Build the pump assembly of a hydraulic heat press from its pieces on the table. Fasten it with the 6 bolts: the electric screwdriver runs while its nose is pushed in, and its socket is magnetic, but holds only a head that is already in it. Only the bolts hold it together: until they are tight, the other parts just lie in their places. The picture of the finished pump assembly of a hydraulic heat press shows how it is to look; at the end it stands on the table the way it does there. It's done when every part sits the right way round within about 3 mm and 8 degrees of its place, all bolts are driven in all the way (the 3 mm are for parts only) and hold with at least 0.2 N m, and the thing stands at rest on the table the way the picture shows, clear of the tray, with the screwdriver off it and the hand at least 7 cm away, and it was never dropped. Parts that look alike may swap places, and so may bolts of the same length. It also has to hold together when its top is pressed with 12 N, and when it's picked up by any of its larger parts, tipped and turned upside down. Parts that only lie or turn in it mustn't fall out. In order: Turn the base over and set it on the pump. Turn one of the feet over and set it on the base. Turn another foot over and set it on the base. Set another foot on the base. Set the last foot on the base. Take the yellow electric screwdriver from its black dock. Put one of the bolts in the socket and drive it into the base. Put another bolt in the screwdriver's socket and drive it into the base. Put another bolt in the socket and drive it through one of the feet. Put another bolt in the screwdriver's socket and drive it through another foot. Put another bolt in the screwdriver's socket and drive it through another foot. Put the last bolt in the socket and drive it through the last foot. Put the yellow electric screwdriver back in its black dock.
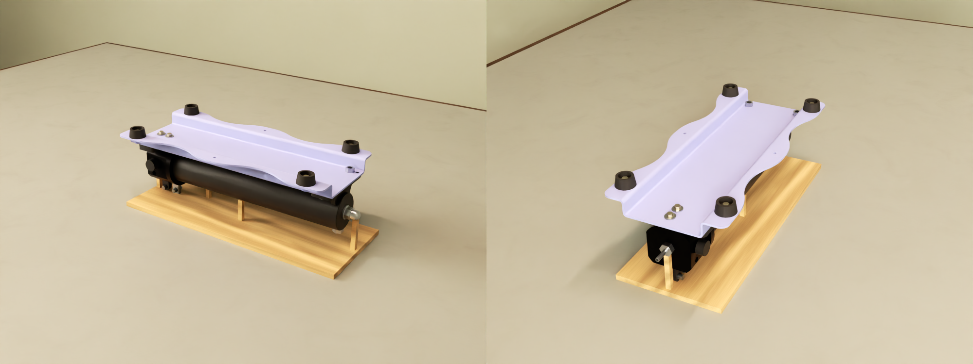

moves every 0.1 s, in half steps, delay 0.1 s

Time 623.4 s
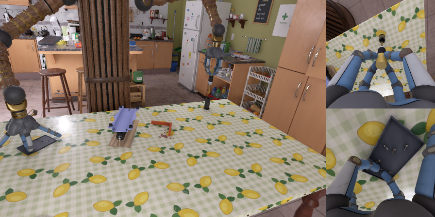C525 R346653453500600500571500430013t500484663i646500658m500516663r354500658e289536528 L593581601500600500574500567024t500527678i522499678m500483677r480500678e568449681

Lt500469481m500537471
hold
hold
hold
hold
R497504501m501501500 Lr539499471
R496506500
Lt500469480
Li460504470
Rm500501501
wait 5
Rt500504501m499496501
Rt500505500
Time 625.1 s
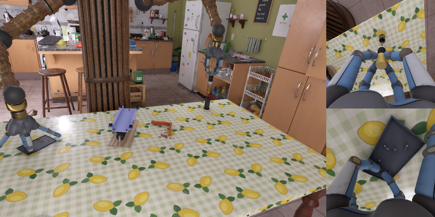C525 R346653453500600500571500430013t500484663i646500658m500517663r354500658e289536527 L593581601500600500574500567024t500527678i522499678m500483677r480500678e568449681

Rt500505500m500495500
R496504503t500504500m500495500
Rt500504501m500496501
Rt500503501m500496501 Lr538499471
Rt500499500m500500499
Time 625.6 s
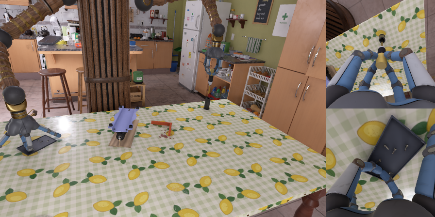C525 R346653453500600500571500430000t500493662i646500658m500509662r354500658e289536528 L593581601500600500574500567024t500527678i522499678m500483677r480500678e568449681

Rt500499499i497500502m500499498r504500504
R497502501i496500504r506500505
R497494501t500501500i494500505m500499500r507500506
R496488500i493500505r504500503
R495480502i496500503m500499500r504500503
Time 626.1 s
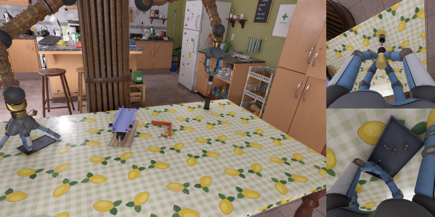C525 R346652453500600500571500430000t500493662i641500662m500508662r361500663e289536528 L593581601500600500574500567024t500527678i522499678m500483677r480499678e568449681

R496476503i497500502 Lt499468479
R499480502r503500502
R499488502i498500502
R499494502
Lm500537472r538499472
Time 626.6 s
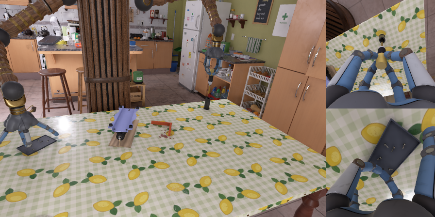C525 R345648453500600500571500430000t500493662i636500665m500508662r365500666e287534528 L593581601500600500574500567024t500527678i522499678m500483677r480499678e568449681

hold
Ri501500499 Lt499468479
Lt499468479
Ri500500499 Lt499468479
Ri499500500 Lt499468479
Lt499468479
Lt499468479
Lt499468479
Lt499468479
Lt499468479m499536472
Lt499468479
Lt499468479
Lt499468479
Lt499468479
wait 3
Lt499468478
Lt499468478
Lt499468478
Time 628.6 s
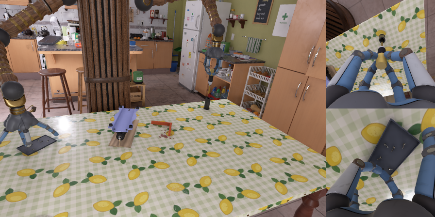C525 R345648453500600500571500430000t500493662i635500666m500508662r365500666e287534528 L593581601500600500574500567024t500527678i522499678m500483677r480499678e568449681

Lt499468479
Lt499468479
Lt499468479
Lt499468479
Lt499468479
Lt499468479
Lt499468479
R499494502 L497492501t499468479
R497486501 L497484501t499468479
R500474504501500498500 L490474497t499468479
R509460509502502492500 L476466490498498504500t499468479
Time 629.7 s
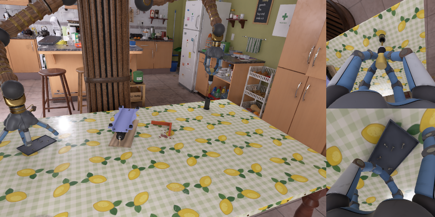C525 R345646453500600500571500430000t500493662i635500666m500508662r365500666e286533528 L593580601500600500574500567024t500526678i522499678m500483677r480499678e568448681

R523456511505504485500 L456470476497496505500t499468479e498484490
R540464519509508478500e490504511 L436482462496494509500t499468479
R550472524511510472500 L423492452495492511500t499468479
R551472527513510469500 L421496448494492513500t499468479r537499473e512510475
R550474529514510467500m500498499 L419500447494492513500t499468479
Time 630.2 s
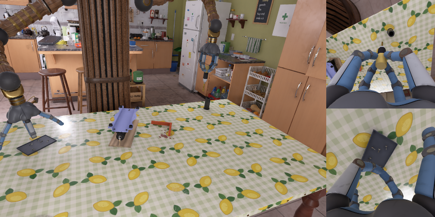C525 R354636457516599505567493426000t500493662i635500666m500508662r365500666e282533532 L580575592494600497570506571024t500526677i522499678m500483677r480499678e568446679

R550474529514512467500 L416498448494492513500t499468479e515516469
R551474527514510467500 L416498448494492513500t499468479
R549474526515510469500 L418498449494492513500t499468479e517520466
R549474526515510469500 L416498448494492513500t499468479
R549474528518508468500 L418500449494492513500t499468479e515524460
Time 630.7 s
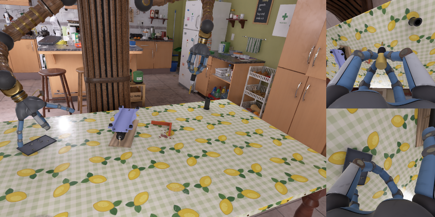C525 R370628465545588515555485418000t500493662i635500666m500508662r365500666e283541540 L556575577483598490563518575024t500526677i522499678m500483677r480499678e572450671

R550472531518508468500e514532518 L416500448494492513500t499468479
R550470529517508470500 L418498449496492513500t499468478
R550472531517508470500 L418498449496492513500t499468478e515532452
R550476533519508469500 L417498446496492513500t499468478
R548478530518506471500 L415498446494494513500t499468479e512532444
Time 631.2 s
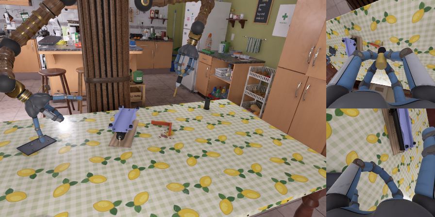C525 R385620473569568523544485411000t500493662i635500666m500508662r365500666e287550547 L533576561473595485554528579024t500526677i522499678m500483677r480499678e576456659

R543480525514504476500 L414496447493494514500t499468479m499537472
R531484519511504481500 L415496450495492515500t499468479e507532444
R520488514508502488500 L416498448496492513500t499468479
R510494507505500494500 L417500446496492513500t499468479
R505498504502500496500 L414496449496492513500t499468479e501538434
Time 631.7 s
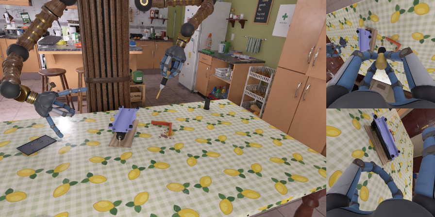C525 R396615479582550527537489408000t500493662i635500666m500508662r365500666e293558552 L510576545462590479544538582024t500526677i522498678m500483677r480499678e579465643

Re500498496 L414494452496494513500t499468479
L418496454496494513500t499468479e496538436
L422498451496492513500t499468478
L423500447496492513500t499468478e489544435
L421504448497494516500t499468478
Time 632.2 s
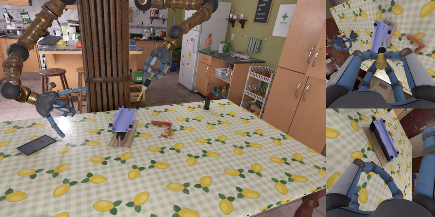C525 R397614479583549527537489408000t500493662i635500666m500508662r365500666e293557552 L486575530453584473533545583024t500526677i522498678m500483677r480499678e578475625

L418500449497494514500t499468478e483550434
L415498450496492513500t499468478
L415496450496492513500t499468478e476550435
L417496451497494514500t499468478
R499498502 L420498450497494516500t499468478e469556440
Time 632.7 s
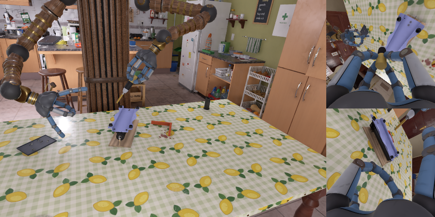C525 R397615479583549527537489408000t500493662i635500666m500508662r365500666e293558552 L463576515444577468521550584024t500526677i522498678m500483677r480499678e573489606

L422502451495494515500t499468478
L423502452496494513500t499468478
L427500453497494512500t499468478e459550447
L437502460498496508500t499468478
L447504468497496505500t499468478
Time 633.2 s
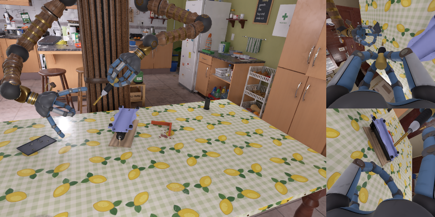C525 R397615479583549527537489408000t500493662i635500666m500508662r365500666e293558552 L440576500437569464510553584024t500526677i522498678m500483677r480499678e563503589

L453504473t499468478
L462504482t499468478
L472506489t499468478e478512476
L482506496t499468478
L492504498t499468478
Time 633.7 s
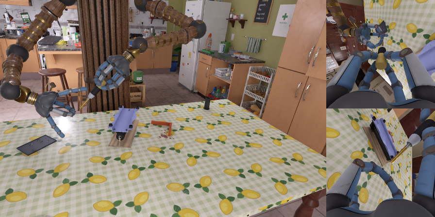C525 R396615479583548527537489408000t500493662i635500666m500508662r365500666e293558552 L428578493436567463508554584024t500526677i522498678m500483677r480499678e555511580

L497502501t499468478
L499500502t499468478
Lt499468478
Lt499468478m499537471
Lt499468478
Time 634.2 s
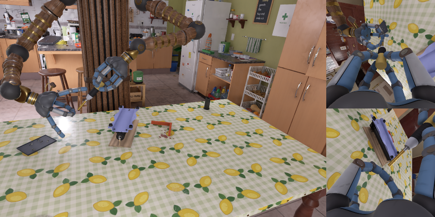C525 R396615479583548527537489408000t500493662i635500666m500508662r365500666e293558552 L426580492436567463508554584024t500526677i522498678m500483677r480499678e554512579

Lt499468478
Lt499468478
Lt499468478
Lt499468478i460505471
Lt499468478
Lt499468478
Lt499468478
Lt499468478
Lt499468478
Lt499468478
Lt499468478
L497498505499500502500t499468478i460504471
L494500508t499468478
L492506507499500502500t499468478m498538471
L492508507t499468478
L491508509497498501500t499468478
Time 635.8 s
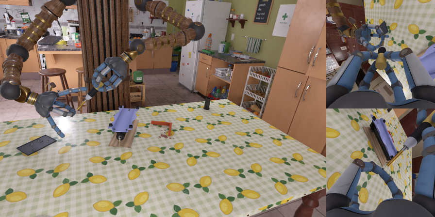C525 R396615479583548527537489408000t500493662i635500666m500508662r365500666e293558552 L425581492435566463507554584024t500526677i522498678m500482677r480499678e553514579

L491504509t499468478
L495502506499500502500t499468478
R501496503 L499502502499500502500t499468478
L499504502t499468478
R501498503 L499502502t499468478
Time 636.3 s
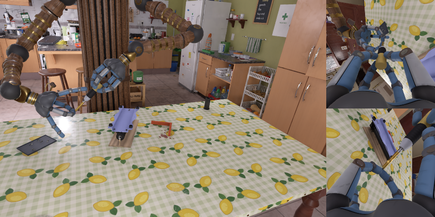C525 R396614479583548527537489408000t500493662i635500666m500508662r365500666e293558552 L423583493435566461506555583024t500526677i522498678m500482677r480499678e552518580

L499502502506492505500t499468478
L499502502517480511500t499468478
L498502504523476513500t499468478
L498502504523474513500t499468478m499538471e488532507
L499502502523474511500t499468478
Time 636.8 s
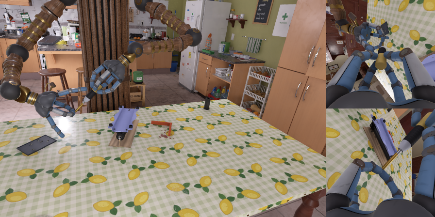C525 R396615479583549527537489408000t500493662i635500666m500508662r365500666e293558552 L422584493436566461493546589024t500526677i522498678m500483677r480499678e550524583

L497500501523474513500t499468478i461505471
L499500502524474514500t499468478
L498500504524476514500t499468478
L498500504523476513500t499468478
L500502504523474511500t499468478r537500474
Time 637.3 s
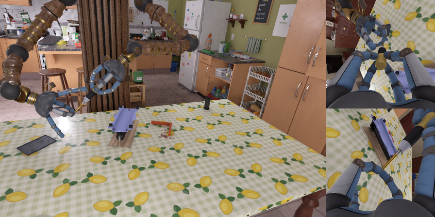C525 R396615479583549527537489408000t500492662i635500666m500508662r365500666e293558552 L422584492437567461466522591024t500526677i522498678m500483677r480498677e547533586

L500500504523474513500t499468478
Rt500501500 L498500504523474513500t499468478
L498498504523476513500t499468478e484522506
L500498504523476513500t499468478
L502496505515484510500t499468478
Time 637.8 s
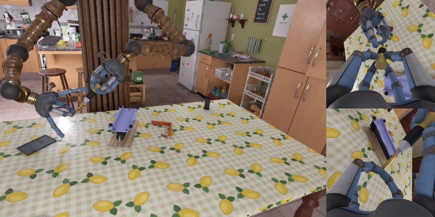C525 R396615479583549527537489408000t500492662i635500666m500508662r365500666e293558552 L422584493439569461443497582024t500526677i522498678m500483677r480498677e543541590

L504492506505494504500t499468478
L507488508t499468478
L509488509t499468478
L512488508t499468478
L514490507t499468478
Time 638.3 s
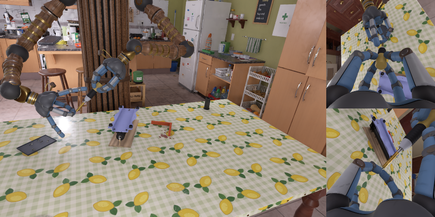C525 R397614479583548527537489408000t500492663i635500666m500508662r365500666e293558552 L424583494440569461437489577024t500526677i522498678m500483677r480498677e543543592

Lt499468478
Rt500501499 L505496504t499468478
Lt499468478
Lt499468478
Lt499468478
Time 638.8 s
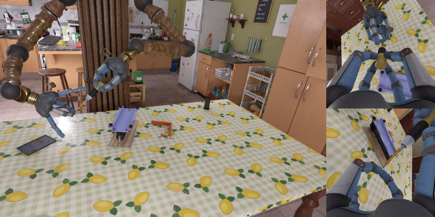C525 R396615479583548527537489408000t500493662i635500666m500507662r365500666e293558552 L426582494439569461438489577024t500526677i522498678m500483677r480498677e544542593

Lt499468478
Lt499468478
Lt499468478
Lt498468478
Lt498468478
Lt498468478
Lt498468478
Lt498468478
Lt498468478
Lt498468478
Lt498468478m498538470
Lt498468478
Lt498468478
Lt498468478
Lt498468478
Lt498468478
Lt498468478
Lt498468478
Lt498468478
Lt498468478
Lt498468478
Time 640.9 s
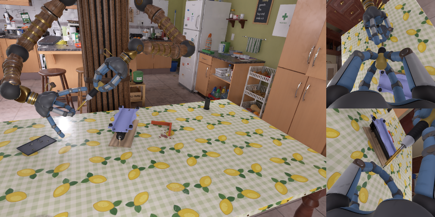C525 R396614479583548527537489408000t500493662i635500666m500507662r365500666e293558552 L426582494439569461438489577024t500526677i522498678m500483677r480498677e544542593

R496496500 L506496505t498468478
R487492496 L514492509500500500500t498468478
R471490490499500502500 L526486519502500496500t498468478e520480505
R457490488499500506500 L534480534504500491500t498468478
R447500485497502516500t500499500i502500499m500501500r498500499 L537480547509500482500t498468478
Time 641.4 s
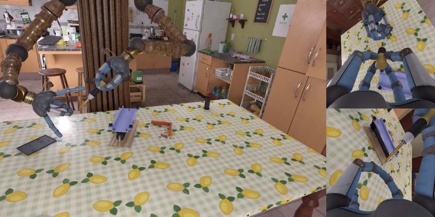C525 R393613478583549527537489408000t500493662i635500666m500507662r365500666e292557552 L429581496440570461437490577024t500526677i522498678m500483677r480498678e546540595

R443516484493502528500t500495500i506500496m500504500r494500496 L535480557514500476500t498468478
R446526483492502534500t500492500i509500493m500508501r491500493e470456474 L536480558517500470500t498468478i461505472e522434464
R450530480491502536500t500493501i508500493m500508502r492500493 L540480555518500468500t498468478
R451530478491504538500m500505501 L541480558518502468500t498467478
R451530481491504538500 L542482565518502468500t498467478
